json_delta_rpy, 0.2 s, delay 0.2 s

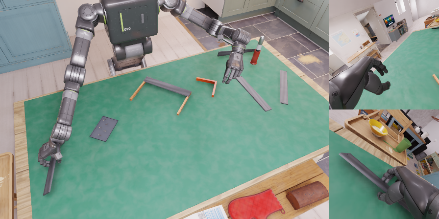R 544 -583 775, 1 4 -100, -15 -99 -4, 35, tips 15 24 124, 23 75 125, 6 74 125, -10 40 66, -21 39 59. L 544 320 1005, 16 -33 -93, -82 47 -31, 25, tips 15 -27 124, 24 -67 125, 6 -67 125, -10 -40 66, -21 -39 60. Base. Camera 1256 -305 1826, -60 25 -76, 38 93 1

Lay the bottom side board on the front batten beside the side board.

{"right": {"position": {"x": -0.2, "y": -0.5, "z": -0.4}, "grip": 0.27, "thumb": {"thumb_x": 0.1, "thumb_y": 1.4, "thumb_z": -0.5}, "index": {"index_x": 0.0, "index_y": -1.1, "index_z": -0.2}, "ring": {"ring_x": 0.0, "ring_y": -0.4, "ring_z": -2.0}, "little": {"little_x": 0.3, "little_y": -0.1, "little_z": -1.7}}, "left": {"position": {"x": 0.3, "y": -0.3, "z": 0.0}}}
